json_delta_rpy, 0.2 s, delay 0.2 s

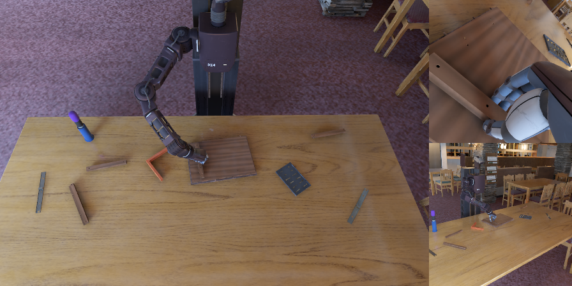R 503 -93 29, 0 1 -100, -15 99 1, 15, tips 13 24 104, 20 51 105, 6 52 105, -8 35 51, -18 34 46. Base. Camera 1117 -53 1180, -52 3 -85, 2 100 2

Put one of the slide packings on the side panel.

{"arm": {"position": {"x": 0.0, "y": -0.9, "z": 0.1}, "grip": 0.24, "thumb": {"thumb_x": 0.0, "thumb_y": -3.1, "thumb_z": 0.1}, "index": {"index_x": 0.2, "index_y": 4.3, "index_z": 0.3}, "middle": {"middle_x": 0.3, "middle_y": 3.0, "middle_z": -0.2}}}
